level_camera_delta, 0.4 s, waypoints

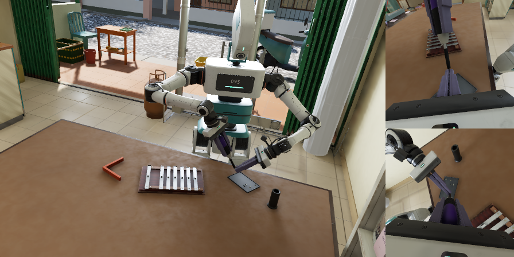R 238 763 1248, 51 86 -1, -66 38 -65, 30. L 309 865 1249, -78 63 1, 1 0 100, 1. Base. Camera 1703, 4 46 89, 100 -9 0

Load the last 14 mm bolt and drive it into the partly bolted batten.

R499500503474457500490 L500499500500500500499 B500500500
